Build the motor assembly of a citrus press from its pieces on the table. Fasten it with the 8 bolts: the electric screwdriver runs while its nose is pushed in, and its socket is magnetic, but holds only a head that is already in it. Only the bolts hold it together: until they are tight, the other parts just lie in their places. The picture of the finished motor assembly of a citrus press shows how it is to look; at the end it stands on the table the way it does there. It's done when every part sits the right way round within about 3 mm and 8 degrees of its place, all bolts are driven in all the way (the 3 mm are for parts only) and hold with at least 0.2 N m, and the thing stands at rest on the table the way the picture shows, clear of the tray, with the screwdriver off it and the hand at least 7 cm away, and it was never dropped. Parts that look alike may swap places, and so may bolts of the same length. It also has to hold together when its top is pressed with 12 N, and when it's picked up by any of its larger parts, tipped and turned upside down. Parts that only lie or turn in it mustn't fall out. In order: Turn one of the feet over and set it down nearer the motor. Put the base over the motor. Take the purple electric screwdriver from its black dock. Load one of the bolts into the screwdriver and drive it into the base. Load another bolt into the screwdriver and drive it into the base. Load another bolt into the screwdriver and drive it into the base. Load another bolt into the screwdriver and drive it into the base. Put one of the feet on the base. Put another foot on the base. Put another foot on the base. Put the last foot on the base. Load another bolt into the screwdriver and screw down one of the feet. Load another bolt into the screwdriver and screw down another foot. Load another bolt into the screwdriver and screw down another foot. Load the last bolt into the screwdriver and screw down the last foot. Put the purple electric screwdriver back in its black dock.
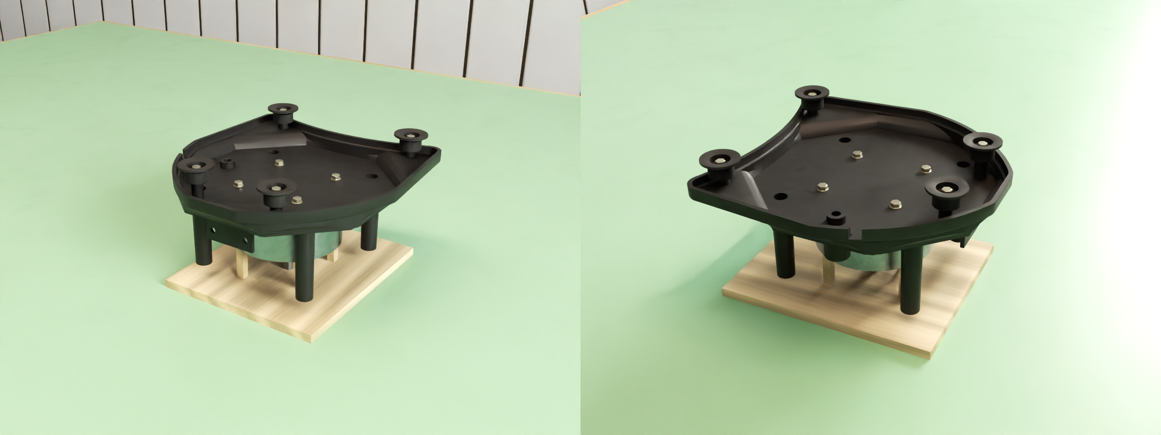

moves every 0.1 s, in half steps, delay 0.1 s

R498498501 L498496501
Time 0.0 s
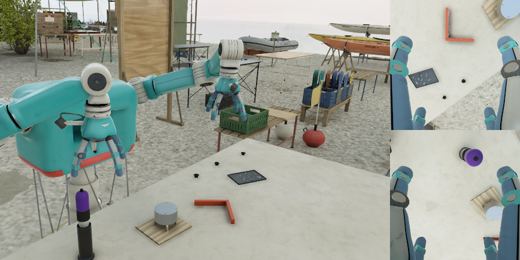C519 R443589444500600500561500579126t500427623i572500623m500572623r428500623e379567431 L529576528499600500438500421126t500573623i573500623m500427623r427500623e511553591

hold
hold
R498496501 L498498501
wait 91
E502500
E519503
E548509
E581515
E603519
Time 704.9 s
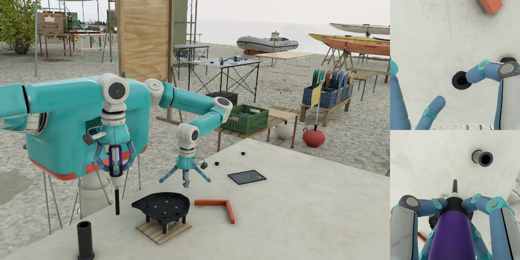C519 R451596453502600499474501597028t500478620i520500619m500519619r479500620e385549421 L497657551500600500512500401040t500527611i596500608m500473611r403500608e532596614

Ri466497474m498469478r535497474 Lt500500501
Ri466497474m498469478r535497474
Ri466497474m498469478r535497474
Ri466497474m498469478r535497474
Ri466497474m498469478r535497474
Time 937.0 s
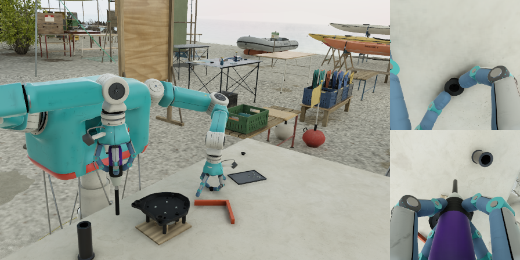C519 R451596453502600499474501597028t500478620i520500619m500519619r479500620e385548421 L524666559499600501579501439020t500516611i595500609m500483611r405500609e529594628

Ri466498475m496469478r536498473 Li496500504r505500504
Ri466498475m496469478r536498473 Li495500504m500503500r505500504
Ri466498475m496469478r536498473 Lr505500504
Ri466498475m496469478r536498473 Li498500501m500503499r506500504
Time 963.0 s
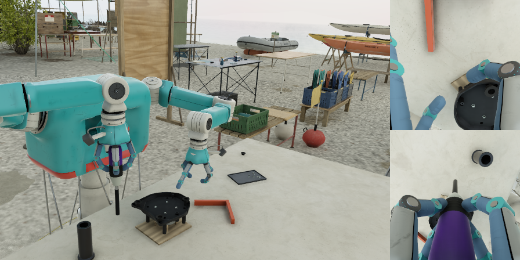C519 R451596453502600499474501597028t500478620i520500619m500519619r479500620e385548421 L509635520499600500579500438040t500527611i593500612m500473611r404500608e533586591

Ri466499474m496469478r536499473 L539500592
Ri466499474m496469478r536499473 L542498594
Ri466499474m496469478r536499473 L542496596
Ri466499474m496469478r536499473 L540494594
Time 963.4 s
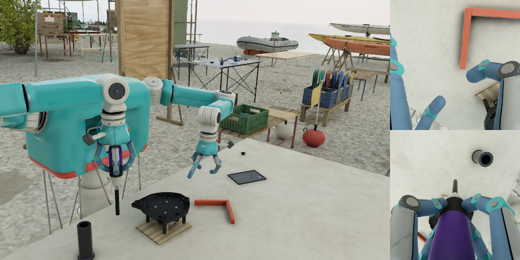C519 R451596453502600499474501597028t500478620i520500619m500519619r479500620e385548421 L518635540499600500579500438040t500527611i593500612m500473611r404500608e534583614

Ri466499474m496469478r536499473 L538494595
Ri466499474m496469478r536499473 L542494594
Ri466499474m496469478r536499473 L544494595
Ri466499474m496469478r536499473 L542496596
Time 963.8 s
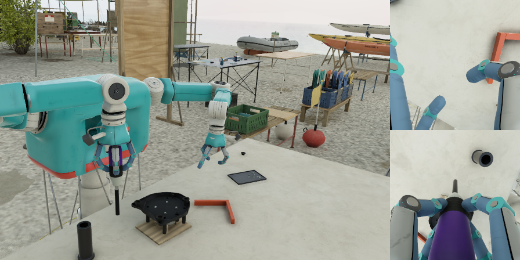C519 R451596453502600499474501597028t500478620i520500619m500519619r479500620e385548421 L527634560499600500579501438040t500527611i593500612m500473611r404500608e528576635

Ri466499475m496469478r536499473 L540498594
Ri466499475m496469478r536499473 L539498592
Ri466499474m496469478r536499473 L542496594
Ri466499474m496469478r536499473 L544496593
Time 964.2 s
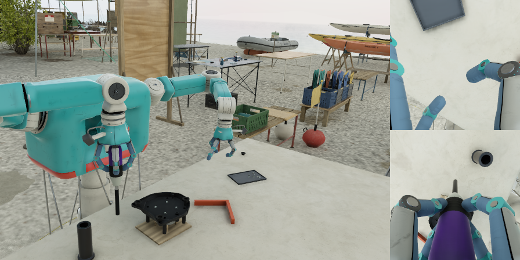C519 R451596453502600499474501597028t500478620i520500619m500519619r479500620e385548421 L537635583499600499579501438040t500527611i593500612m500473611r404500608e517566651

Ri466499474m496469478r536499473 L544498593
Ri466499474m496469478r536499473 L542498596
Ri466499474m496469478r536499473 L543496598
Ri466499474m496469478r536499473 L543494598
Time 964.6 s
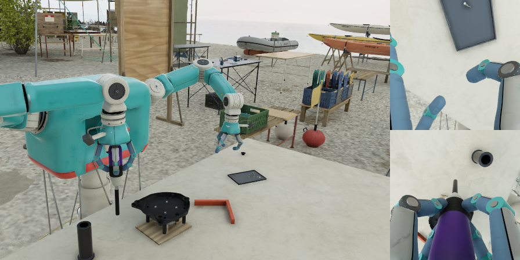C519 R451596453502600499474501597028t500478620i520500619m500519619r479500620e385548421 L547635603499600499579500439040t500527611i593500612m500473611r404500608e508556659

Ri466499474m496469478r536499473 L543496598
Ri466499474m496469478r536499473 L543498598
Ri466499474m496469478r536499473 L541500598
Ri466499474m496469478r536499473 L540498594
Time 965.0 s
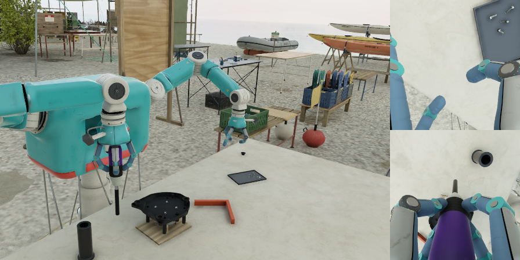C519 R451596453502600499474501597028t500478620i520500619m500519619r479500620e385548421 L555635621499600499579500439040t500527611i593500612m500473611r404500608e502550661

Ri466499474m496469478r536499473 L539498592
Ri466499474m496469478r536499473 L541500592
Ri466499474m496469478r536499472 L541510590
Ri466499474m496469478r536499472 L536536581
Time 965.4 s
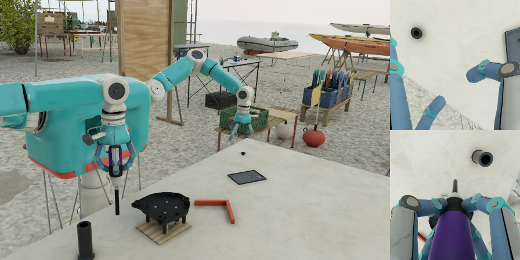C519 R451596453502600499474501597028t500478620i520500619m500519619r479500620e385548421 L564636641499600499579500439040t500527611i593500612m500473611r404500608e502551661

Ri466499474m496469478r536499473 L528562569
Ri466499474m496469478r536499473 L523578554
Ri466499474m496469478r536499473 L519578540
Ri466499474m496469478r536499472 L513560527
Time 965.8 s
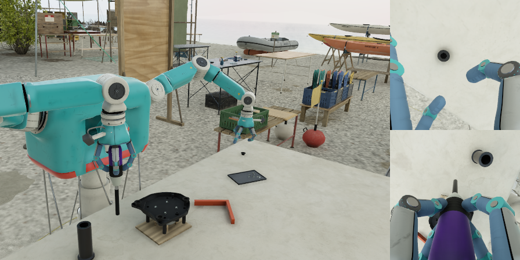C519 R451596453502600499474501597028t500478620i520500619m500519619r479500620e385548421 L571650655499600499579500439040t500527611i593500612m500473611r404500608e508562660

Ri467499474m496469478r536499472 L505538517
Ri466499474m496469478r536499473 L500516508
Ri466499474m496469478r536499473 L499504504
Ri466499474m496469478r536499473
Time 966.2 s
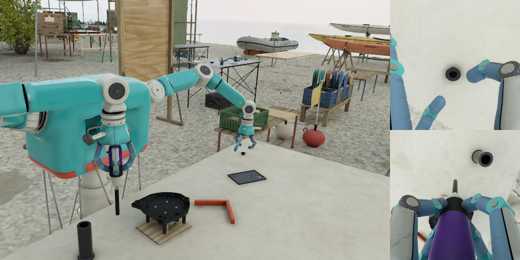C519 R451596453502600499474501597028t500478620i520500619m500519619r479500620e385548421 L572658658500600499579500439040t500527611i593500612m500473611r404500608e510566660

Ri467499474m496469478r536499472 L500496500
Ri467499474m496469478r536499472
Ri466499474m496469478r536499473
Ri466499474m496469478r536499473
Ri466499474m496469478r536499473
Ri467499474m496469478r536499472
Ri467499474m496469478r536499472
Ri466499474m496469478r536499473
Ri466499474m496469478r536499473
Ri466499474m496469478r536499473
Ri467499474m496469478r536499472
Ri467499474m496469478r536499472
Ri466499474m496469478r536499473
Ri466499474m496469478r536499473
Ri466499474m496469478r536499473
Ri467499474m496469478r536499472
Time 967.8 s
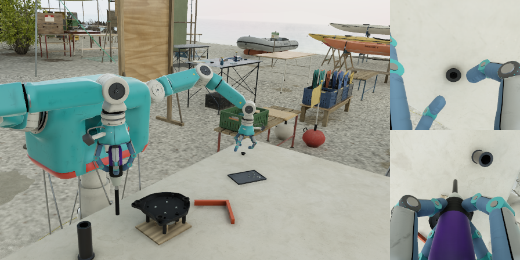C519 R451596453502600499474501597028t500478620i520500619m500519619r479500620e385548421 L572657658500600499579500439040t500527611i593500612m500473611r404500608e510566660

Ri467499474m496469478r536499472
Ri466499474m496469478r536499473
Ri466499474m496469478r536499473
Ri467499474m496469478r536499472 Lt500497500m500502500
Ri467499474m496469478r536499472 L498502501t500497499m500502499r501500501
Ri466499474m496469478r536499473 L496508501t500496499i501500499m500505498r504500504
Ri466499474m496469478r536499473 L492516502t500497499i499500501r505500504
Ri467499474m496469478r536499472 L490524503i498500501r505500504
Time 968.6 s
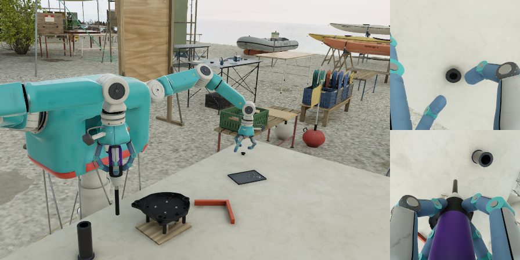C519 R451596453502600499474501597028t500478620i520500619m500519619r479500620e385548421 L572659658500600499579500439033t500523610i592500612m500477610r405500610e510567660

Ri467499474m496469478r536499472 L492528502t500498500i498500501m500502500r505500504e507510496
Ri467499474m496469478r536499472 L494526502t500501501i505500496m500498502r495500496
Ri466499474m496469478r536499473 L498518501t500502501i507500495
Ri466499474m496469478r536499473 L498514501
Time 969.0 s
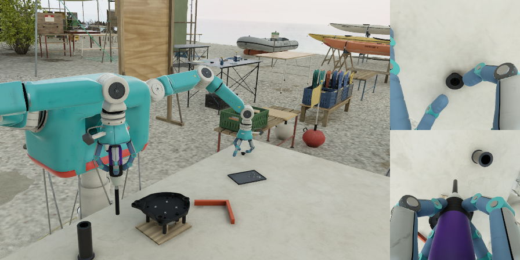C519 R451596453502600499474501597028t500478620i520500619m500519619r479500620e385547421 L570666658500600499579500439032t500523611i594500611m500477611r406500610e511570659

Rt499525484i467499474m496469478r536499472
Ri467499474m496469478r536499472
Ri466499474m496469478r536499473 Lt500498500m500502500
Ri466499475m496469478r536499473 Lt500489500m500510500
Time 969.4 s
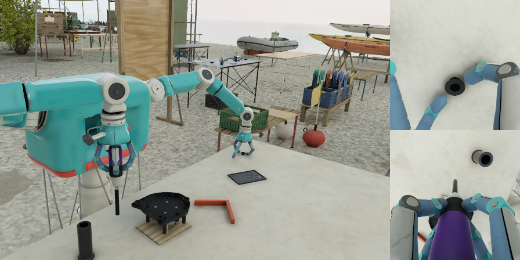C519 R451596453502600499474501597028t500478620i520500619m500519619r479500620e385547421 L571666658500600499579500439033t500523611i596500609m500477611r404500609e511571659

Ri466499475m496469478r536499473 Lt500488500m500512500
Ri466499475m496469478r536499473 Lt500500499m500502499
Ri466499474m496469478r536499473 L498498501t500500498i497500503m500504497r502500502
Ri466499474m496469478r536499473 Li495500504r504500504
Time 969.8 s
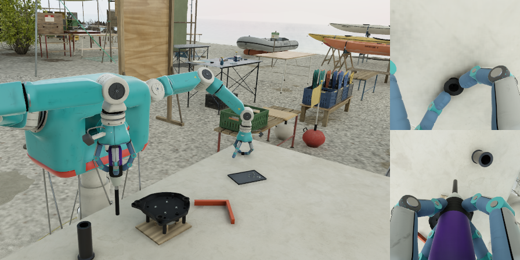C519 R451596453502600499474501597028t500478620i520500619m500519619r479500620e385547421 L571666658500600499579500439021t500518611i596500609m500483611r404500609e511571659

Ri466499475m496469478r536499473 Lt500497499i495500504m500504498r505500505
Ri467499475m496469478r536499473 Li495500504r505500504
Ri466499475m496469478r536499473 Li495500504
Ri466499474m496469478r536499473 Li495500504r502500501
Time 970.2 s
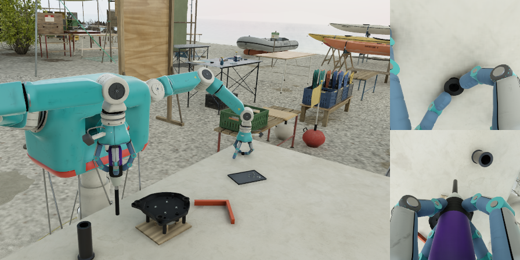C519 R451596453502600499474501597028t500478620i520500619m500519619r479500620e385547421 L571666658500600499579500439020t500517610i590500614m500484610r411500615e511571659

Ri466499474m496469478r536499473 Li497500502
Ri466499475m496469478r536499473 Li499500500r499500499
Ri467499475m496469478r536499473
Ri466499475m496469478r536499473 Li498500501
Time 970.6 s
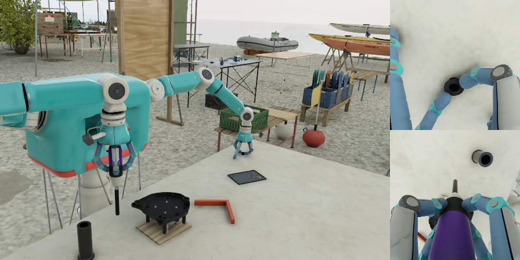C519 R451596453502600499474501597028t500478620i520500619m500519619r479500620e385547421 L571666658500600499579500439019t500517610i586500616m500484610r415500617e511571659

Ri466499475m496469478r536499473 Li496500502
Ri466499474m496469478r536499473
Ri466499474m496469478r536499473
Ri466499475m496469478r536499473
Ri466499475m496469478r536499473
Ri466499475m496469478r536499473
Ri466499474m496469478r536499473
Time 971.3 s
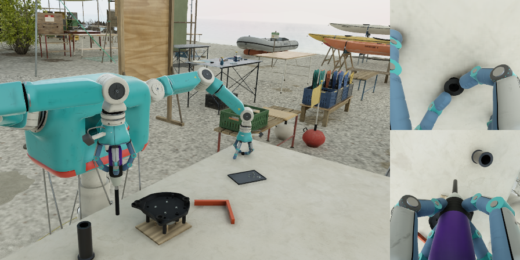C519 R451596453502600499474501597028t500478620i520500619m500519619r479500620e385547421 L570666658500600499579500439019t500517610i583500618m500484610r415500617e511571659

Ri466499474m496469478r536499473
Ri466499475m496469478r536499473
Ri466499475m496469478r536499473
Ri466499475m496469478r536499473
Ri466499474m496469478r536499473
Ri466499474m496469478r536499473
Ri466499475m496469478r536499473
Ri466499475m496469478r536499473
Ri466499475m496469478r536499473
Ri466499474m496469478r536499473
Ri466499474m496469478r536499473
Ri466499475m496469478r536499473
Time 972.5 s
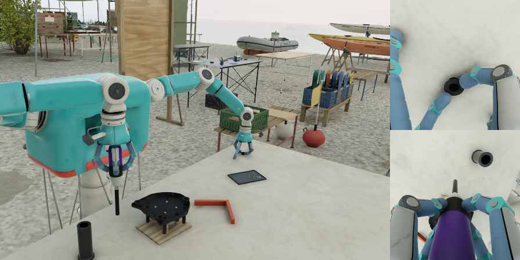C519 R451596453502600499474501597028t500478620i520500619m500519619r479500620e385547421 L570666658500600499579500439019t500517610i583500618m500484610r415500617e511571659

Ri466499475m496469478r536499473
Ri466499475m496469478r536499473
Ri466499475m496469478r536499473
Ri466499474m496469478r536499473
Ri466499474m496469478r536499473
Ri466499475m496469478r536499473
Ri466499475m496469478r536499473 Lm500503499
Ri466499475m496469478r536499473
Ri466499475m496469478r536499473
Ri466499475m496469478r536499473
Ri466499475m496469478r536499473
Ri466499475m496469478r536499473
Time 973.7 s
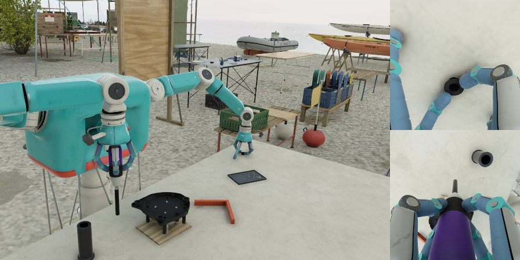C519 R451596453502600499474501597028t500478620i520500619m500519619r479500620e385547421 L570666658500600499579500439019t500517610i582500618m500484610r415500617e511571659

Ri466499475m496469478r536499473
Ri466499474m496469478r536499473
Ri466499474m496469478r536499473
Ri466499475m496469478r536499473
Ri466499475m496469478r536499473
Ri466499475m496469478r536499473
Ri466499475m496469478r536499473
Ri466499475m496469478r536499473
Ri466499475m496469478r536499473
Ri466499475m496469478r536499473
Ri466499475m496469478r536499473
Ri466499474m496469478r536499473
Ri466499474m496469478r536499473
Ri466499475m496469478r536499473
Ri466499475m496469478r536499473
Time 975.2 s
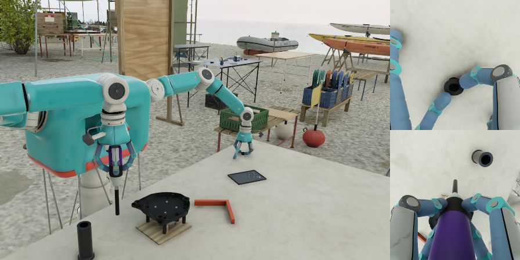C519 R451596453502600499474501597028t500478620i520500619m500519619r479500620e385547421 L570666658500600499579500439019t500517610i582500618m500484610r415500617e511571659

Ri466499475m496469478r536499473
Ri466499475m496469478r536499473
Ri466499475m496469478r536499473
Ri466499475m496469478r536499473
Ri466499475m496469478r536499473
Ri466499475m496469478r536499473
Ri466499475m496469478r536499473
Ri466499474m496469478r536499473
Ri466499474m496469478r536499473
Ri466499475m496469478r536499473
Ri466499475m496469478r536499473 L498496501
Ri466499475m496469478r536499473 L498484501
Ri466499475m496469478r536499473 L500468500t500497498
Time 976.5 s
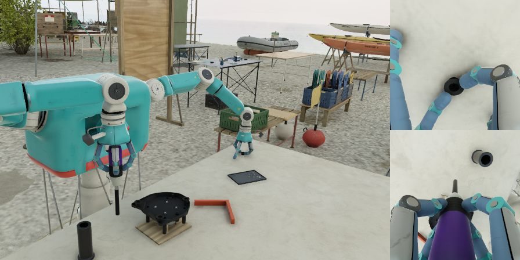C519 R451596453502600499474501597028t500478620i520500619m500519619r479500620e385547421 L570666658499600499579500439019t500516610i582500618m500484611r415500617e511570659

Ri466499475m496469478r536499473 L499440498
Ri466499475m496469478r536499473 L496416493m500503499
Ri466499475m496469478r536499473 L495400489
Ri466499475m496469478r536499473 L491400486t500498499
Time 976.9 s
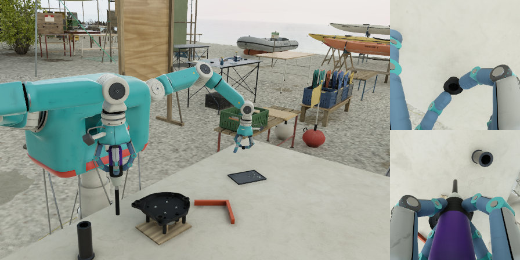C519 R451596453502600499474501597028t500478620i520500619m500519619r479500620e385547421 L570653657500600500579500439019t500516610i582500618m500484611r415500617e507559661

Ri466499475m496469478r536499473 L483410474m500504498
Ri466499474m496469478r536499473 L474424456
Ri466499474m496469478r536499473 L461454437
Ri466499475m496469478r536499473 L455482422
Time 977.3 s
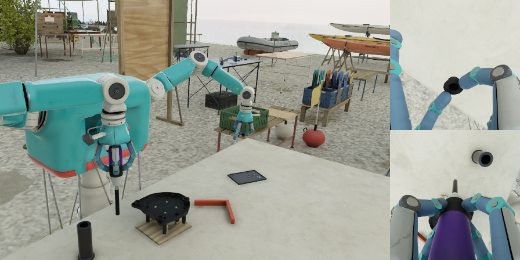C519 R450596453502600499474501597028t500478620i520500619m500519619r479500620e385547421 L564635647500600500579500439019t500516610i582500618m500484611r415500617e501548662

Ri466499475m496469478r536499473 L450498415
Ri466499475m496469478r536499473 L450500413
Ri466499475m496469478r536499473 L450498413
Ri466499475m496469478r536499473 L452496412
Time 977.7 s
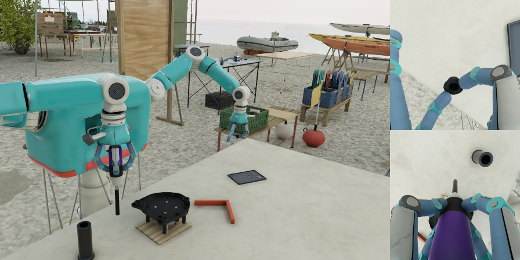C519 R451596453502600499474501597028t500478620i520500619m500519619r479500620e385547421 L554635629500600500579500439019t500516610i582500618m500484611r415500617e500546661

Ri466499475m496469478r536499473 L452496412
Ri466499475m496469478r536499473 L452496414
Ri466499475m496469478r536499473 L450496415
Ri466499475m496469478r536499473 L450496415
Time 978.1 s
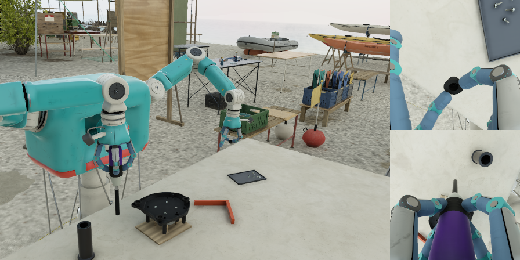C519 R451596453502600499474501597028t500478620i520500619m500519619r479500620e385547421 L545635612500600500579500439019t500516610i582500618m500484611r415500617e503549661

Ri466499475m496469478r536499473 L453494416m500504497
Ri466499474m496469478r536499473 L453492416
Ri466499474m496469478r536499473 L452492414
Ri466499475m496469478r536499473 L452496414e551556463
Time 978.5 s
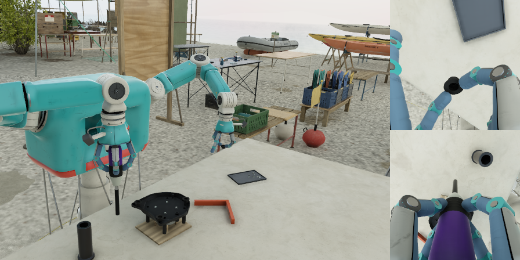C519 R451596453502600499474501597028t500478620i520500619m500519619r479500620e385547421 L535634594499600500579500439019t500516610i582500618m500484611r415500617e511559657

Ri466499475m496469478r536499473 L454498414t500498499m500504498
Ri466499475m496469478r536499473 L454498412
Ri466499475m496469478r536499473 L450498413
Ri466499475m496469478r536499473 L450498413
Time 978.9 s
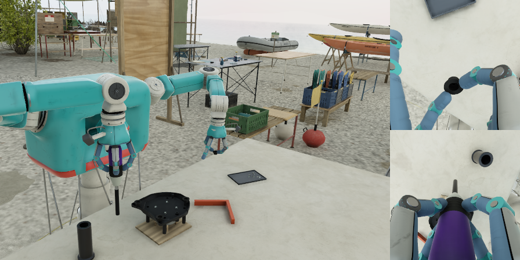C519 R451596453502600499474501597028t500478620i520500619m500519619r479500620e385547421 L524634575499600500579501438019t500516610i582500618m500484611r415500617e523573645

Ri466499475m496469478r536499473 L450498413
Ri466499475m496469478r536499473 L450498415
Ri466499475m496469478r536499473 L450496415
Ri466499474m496469478r536499473 L451494417
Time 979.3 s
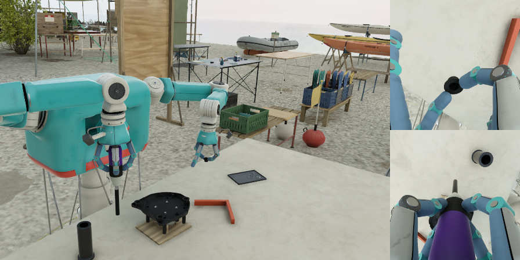C519 R451596453502600499474501597028t500478620i520500619m500519619r479500620e385547421 L514635556499600500579501438018t500516610i582500618m500484611r415500617e531584624

Ri466499474m496469478r536499473 L449494417
Ri466499475m496469478r536499473 L448496416
Ri466499475m496469478r536499473 L448498416
Ri466499475m496469478r536499473 L447498418t500497499
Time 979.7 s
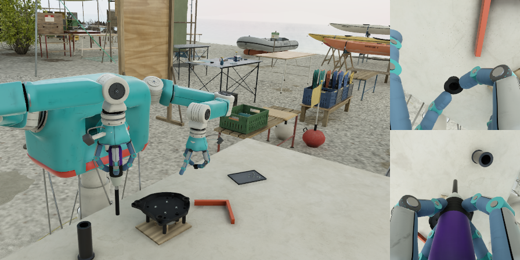C519 R451596453502600499474501597028t500478620i520500619m500519619r479500620e385547421 L503634538499600500579501438018t500516610i582500618m500484611r415500617e533590600

Ri466499475m496469478r536499473 L447500416
Ri466499475m496469478r536499473 L448502414
Ri466499474m496469478r536499473 L451510417
Ri466499474m496469478r536499473 L458518425
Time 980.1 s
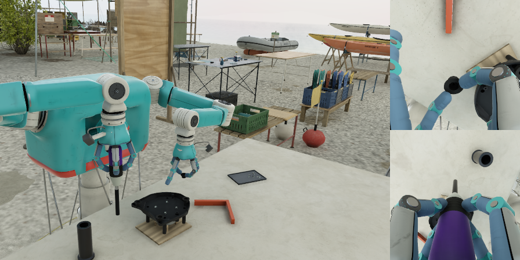C519 R451596453502600499474501597028t500478620i520500619m500519619r479500620e385547421 L491636517499600501579501438018t500516611i582500618m500484611r415500617e528592578

R499494503i466499475m496469478r536499473 L469518449
Ri466499475m496469478r536499473 L482514470
Ri466499475m496469478r536499473 L491506486
Ri466499475m496469478r536499473
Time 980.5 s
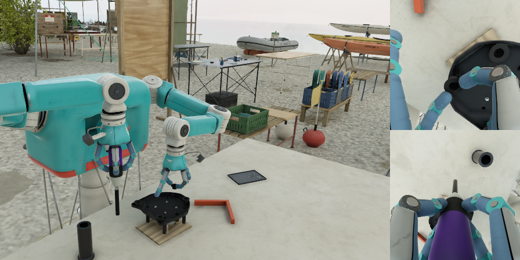C519 R451596453502600499474501597028t500478620i520500619m500519619r479500620e385547421 L487640509499600501579501438018t500516611i582500618m500484611r415500617e525594570

Ri466499475m496469478r536499473
Ri466499474m496469478r536499473
Ri466499474m496469478r536499473
Ri466499475m496469478r536499473
Ri466499475m496469478r536499473
Ri466499475m496469478r536499473
